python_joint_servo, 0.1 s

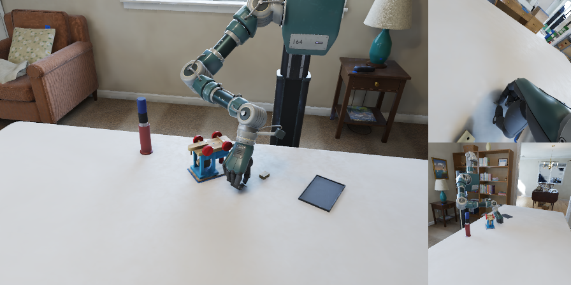R joints 34 40 -56 98 21 -75 75, 543 -167 -2, -8 9 -99, 91 -40 -11, 0, tips 18 37 106, 18 57 108, 6 43 74, -10 40 66, -21 39 59. Torso joints 707. Base. Camera 1398 -135 662, -85 -13 -51, -15 99 1
arm.servo_j([0.598, 0.706, -0.983, 1.708, 0.370, -1.309, 1.312])
arm.gripper.move(0.000)
arm.move_thumb(0.018, 0.037, 0.106)
arm.move_index(0.018, 0.057, 0.108)
arm.move_middle(0.006, 0.043, 0.074)
arm.move_ring(-0.010, 0.040, 0.066)
arm.move_little(-0.021, 0.039, 0.059)
torso.move(0.707)
base.move(0.000, 0.000, 0.000)

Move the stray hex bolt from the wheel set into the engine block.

arm.servo_j([0.598, 0.706, -0.983, 1.705, 0.370, -1.306, 1.312])
arm.move_thumb(0.018, 0.039, 0.107)
arm.move_index(0.019, 0.055, 0.108)
arm.move_middle(0.006, 0.044, 0.074)
arm.move_ring(-0.010, 0.041, 0.066)
